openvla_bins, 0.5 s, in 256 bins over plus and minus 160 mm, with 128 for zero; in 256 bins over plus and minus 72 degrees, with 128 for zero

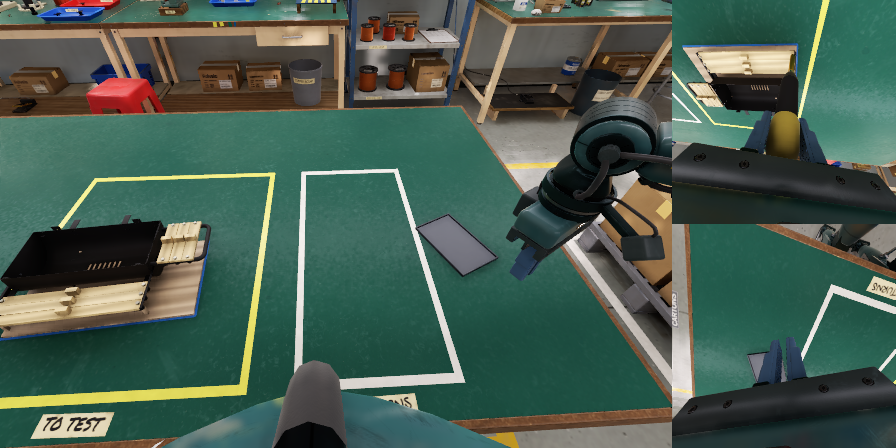R 269 62 465, -1 71 70, -84 38 -39, 9. L -551 23 390, 6 31 95, -99 -8 9, 35. Base. Camera 520, 0 -71 -71

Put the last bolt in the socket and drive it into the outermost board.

128 128 128 128 128 128 22 127 126 131 128 128 128 0 128 128 128
